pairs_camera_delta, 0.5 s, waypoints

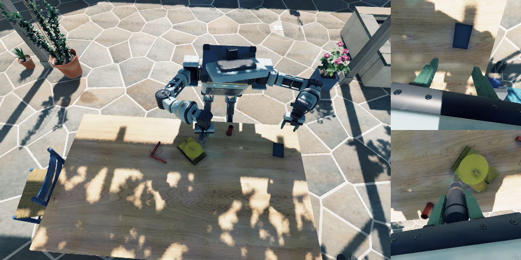R 53 38 1301, 2 50 87, -100 2 1, 34. L 593 -10 1336, -1 62 79, 96 23 -17, 66. Base. Camera 2187, 0 -50 -86

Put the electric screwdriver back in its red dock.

R: position x=+148 y=-114 z=+43 rotation rx=+0.6 ry=+1.0 rz=+2.9 grip=-10 | L: position x=+0 y=+0 z=+0 | base forward=+0 left=+0 turn_left=+0.0
